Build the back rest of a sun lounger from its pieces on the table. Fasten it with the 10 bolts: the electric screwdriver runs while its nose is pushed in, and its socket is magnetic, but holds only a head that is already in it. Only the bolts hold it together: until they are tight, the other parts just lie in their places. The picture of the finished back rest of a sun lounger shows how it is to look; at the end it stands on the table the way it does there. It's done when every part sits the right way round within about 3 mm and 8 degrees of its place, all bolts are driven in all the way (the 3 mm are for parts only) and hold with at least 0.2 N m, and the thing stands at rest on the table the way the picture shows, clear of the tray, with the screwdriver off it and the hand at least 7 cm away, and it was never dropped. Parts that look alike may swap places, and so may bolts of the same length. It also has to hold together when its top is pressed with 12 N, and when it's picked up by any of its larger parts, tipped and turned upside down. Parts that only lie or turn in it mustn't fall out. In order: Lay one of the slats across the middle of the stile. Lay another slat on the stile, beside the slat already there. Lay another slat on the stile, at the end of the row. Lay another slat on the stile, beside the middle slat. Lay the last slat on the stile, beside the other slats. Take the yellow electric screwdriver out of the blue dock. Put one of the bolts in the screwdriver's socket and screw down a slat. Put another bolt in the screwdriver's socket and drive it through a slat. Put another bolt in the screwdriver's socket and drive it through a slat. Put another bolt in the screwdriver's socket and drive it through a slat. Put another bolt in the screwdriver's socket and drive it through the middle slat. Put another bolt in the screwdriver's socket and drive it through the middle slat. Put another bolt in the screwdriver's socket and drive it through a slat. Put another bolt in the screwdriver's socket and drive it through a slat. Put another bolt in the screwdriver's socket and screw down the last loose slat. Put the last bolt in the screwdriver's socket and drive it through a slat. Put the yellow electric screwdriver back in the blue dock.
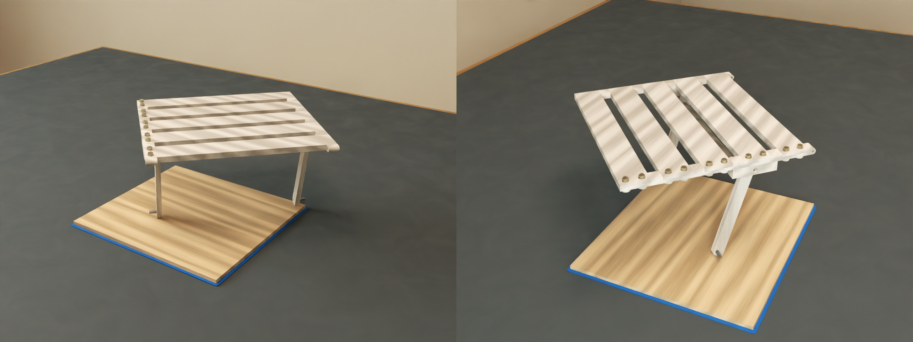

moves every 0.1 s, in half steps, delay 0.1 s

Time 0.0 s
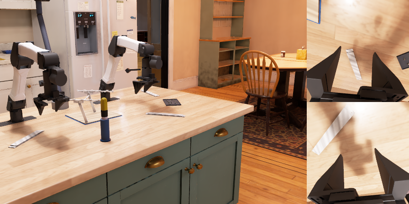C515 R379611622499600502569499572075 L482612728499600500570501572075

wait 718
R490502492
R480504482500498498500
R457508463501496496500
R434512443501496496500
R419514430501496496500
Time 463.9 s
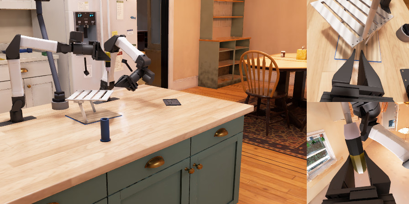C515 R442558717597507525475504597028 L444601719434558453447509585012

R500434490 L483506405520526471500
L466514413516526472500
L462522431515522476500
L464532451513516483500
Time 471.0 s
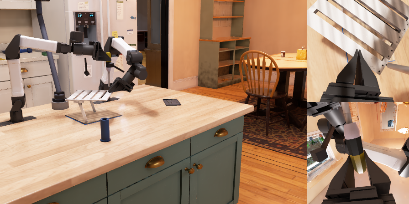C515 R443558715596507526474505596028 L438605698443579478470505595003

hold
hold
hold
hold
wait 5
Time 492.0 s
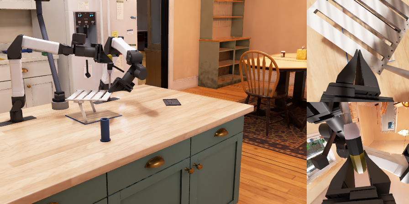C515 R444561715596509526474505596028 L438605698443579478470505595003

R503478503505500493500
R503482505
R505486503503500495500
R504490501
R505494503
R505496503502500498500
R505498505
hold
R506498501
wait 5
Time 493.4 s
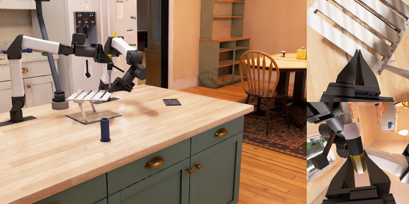C515 R444561716596509526474505596028 L438605698443579478470505595003

hold
hold
hold
hold
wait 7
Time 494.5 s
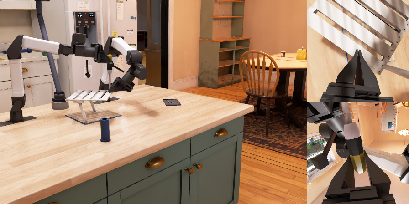C515 R444561716596509526474505596028 L438605698443579478470505595003

hold
hold
hold
hold
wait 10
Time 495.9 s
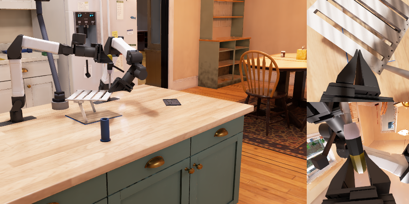C515 R444561716596509526474505596028 L438605698443579478470505595003

hold
hold
hold
hold
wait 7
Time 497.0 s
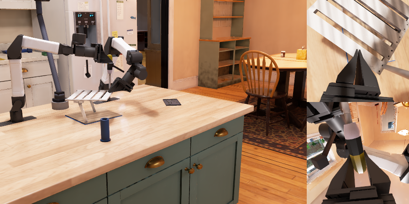C515 R444561716596509526474505596028 L438605698443579478470505595003

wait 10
R505496503
R502486502503500495500
R502472500504500491500
R497454503505500487500
R495438503506500482500
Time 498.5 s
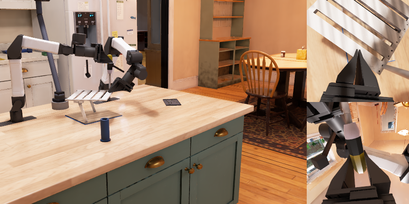C515 R444561716596509526474505596028 L438605698443579478470505595003

R494434499
R492436500507500484500
R492442502
R494450501507500486500
R498458502506500488500
R501466504
R503472503504500491500
R505476503
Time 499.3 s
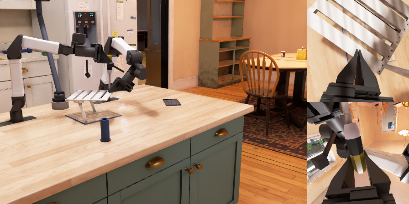C515 R444562716596510526474504596028 L438605698443579478470505595003

R505482503505500493500
R503484505503500493500
R505488505
R507492503501500496500
R505492503
R503488503
R502486502
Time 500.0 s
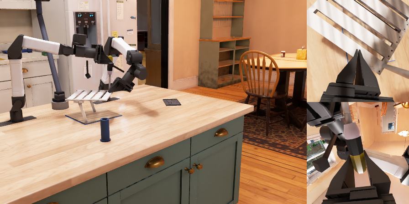C515 R444563716596511526474504596028 L438605698443579478470505595003

hold
hold
hold
hold
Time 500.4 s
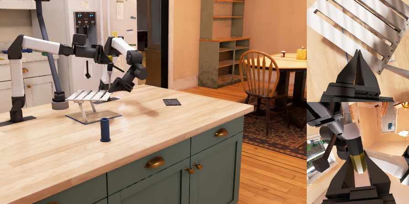C515 R444563716596511526474504596028 L438605698443579478470505595003

hold
hold
hold
hold
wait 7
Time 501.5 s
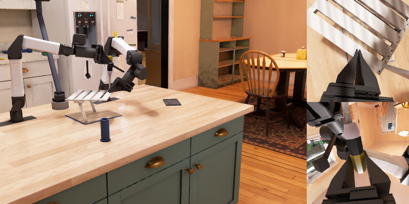C515 R444563716596511526474504596028 L438605698443579478470505595003

hold
hold
hold
hold
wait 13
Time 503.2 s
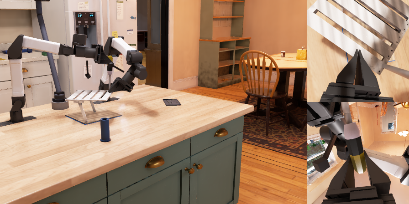C515 R444563716596511526474504596028 L438605698443579478470505595003

hold
hold
hold
hold
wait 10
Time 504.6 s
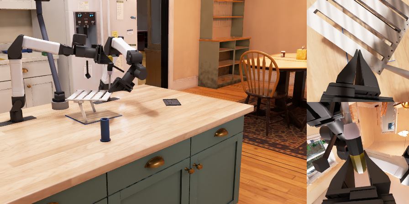C515 R444563716596511526474504596028 L438605698443579478470505595003

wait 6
R502494502502500498500
R502522500497500507500
R500554500495500515500
R494594499490500529500
R487636499487500542500
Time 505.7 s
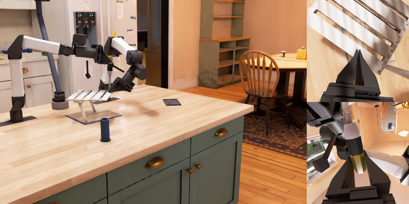C515 R445563716596511526474504596028 L438605698443579478470505595003

R477678491482500557500
R469706489480500566500
R463714490479500570500
R460718486477502571500
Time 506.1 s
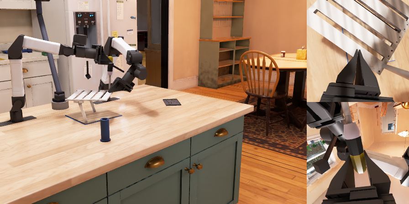C515 R445565716596513526473504596028 L438605698443579478470505595003

hold
hold
hold
R460714484477500571500
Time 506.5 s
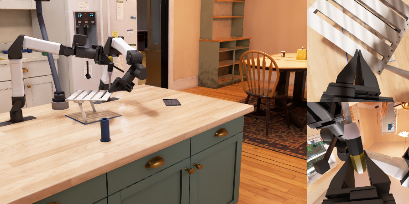C515 R445565716596513526473504596028 L438605698443579478470505595003

hold
hold
hold
R460710484
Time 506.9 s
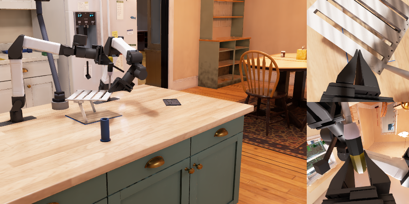C515 R445566716596514526473504596028 L438605698443579478470505595003

R459712483
hold
hold
hold
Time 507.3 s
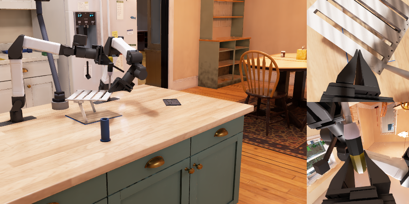C515 R445566716596513526473505596028 L438605698443579478470505595003

R458710485
R458710485479502570500
hold
hold
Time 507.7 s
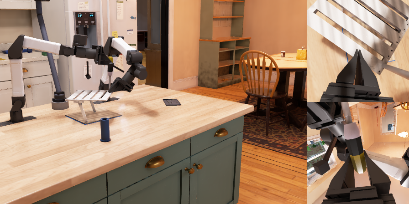C515 R445566716595514526473505596028 L438605698443579478470505595003

hold
hold
hold
hold
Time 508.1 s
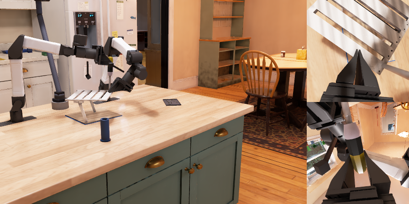C515 R445566716596514526473504596028 L438605698443579478470505595003

R458710485
hold
hold
hold
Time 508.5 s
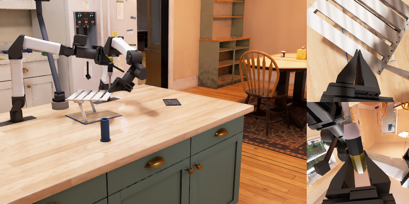C515 R445566716596514526473504596028 L438605698443579478470505595003

R456710485
hold
hold
hold
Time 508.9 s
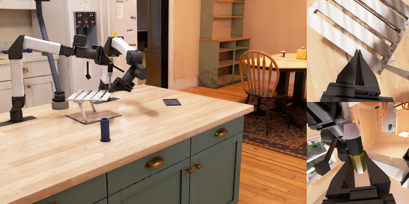C515 R445566716596514526473504596028 L438605698443579478470505595003

hold
hold
hold
hold
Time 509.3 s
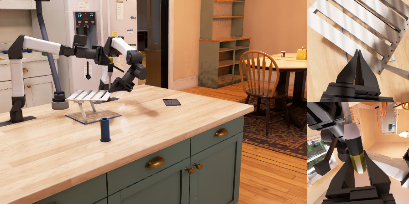C515 R445566716596514526473504596028 L438605698443579478470505595003

R458710485
R458708485
R458702487478500566500
R462686488481500562500
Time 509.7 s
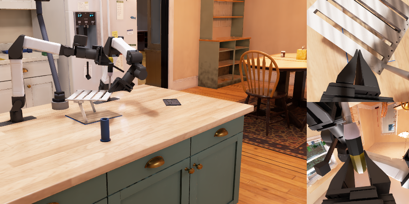C515 R445566716596514526473504596028 L438605698443579478470505595003

R475652487485502551500
R484612493490502537500
R493574495493502524500
R501538496496502511500
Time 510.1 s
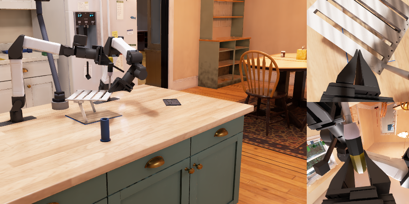C515 R445565716596513526473505596028 L438605698443579478470505595003

R503510495498502502500
R506492499501500496500
R506490499501500496500
hold
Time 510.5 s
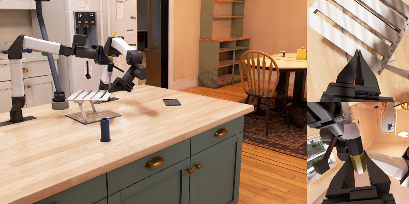C515 R445564716596512526473505596028 L438605698443579478470505595003

hold
hold
hold
hold
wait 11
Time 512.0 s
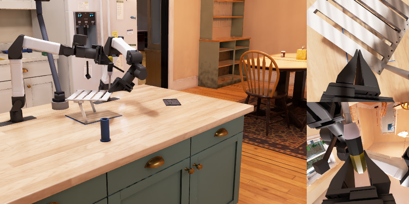C515 R445564716596512526473505596028 L438605698443579478470505595003

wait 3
R502470498504500489500 L509534504
R497438497507500476500 L509536504
R490408494509500465500 L510540506510502492500
R488380492512498454500 L512544508512504489500
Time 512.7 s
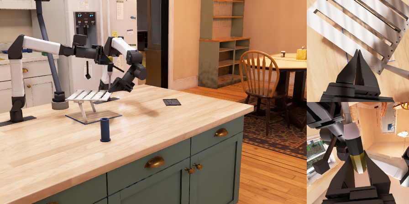C515 R445564715596511526474505596028 L438605698443579478470505595003

R484356493513498450500 L514548509
R482336492514498446500 L515552511514504489500
R482338494513500450500 L515554511
R485362495510500461500
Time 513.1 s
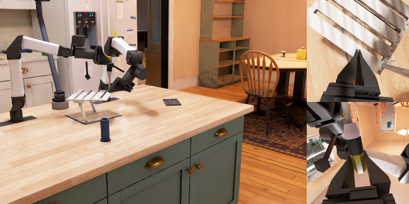C515 R444562715596507527473505596028 L438605698443579479470505595003

R491404498505500478500
R495430495501500487500
R495436495502500489500
R496438499
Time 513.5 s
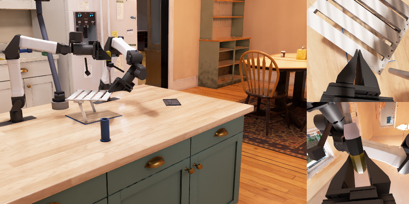C515 R443556715596503527473505596028 L438605698443579479470505595003

hold
hold
hold
hold
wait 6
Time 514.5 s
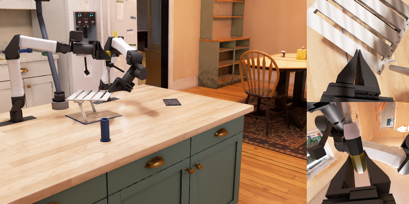C515 R442556715596505527473505596028 L438605698443579478470505595003

hold
hold
hold
hold
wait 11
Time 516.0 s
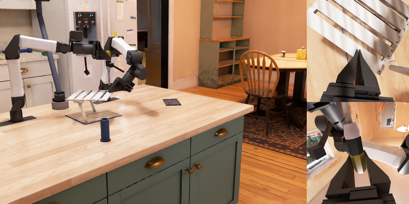C515 R442556715596505527473505596028 L438605698443579478470505595003

hold
hold
hold
hold
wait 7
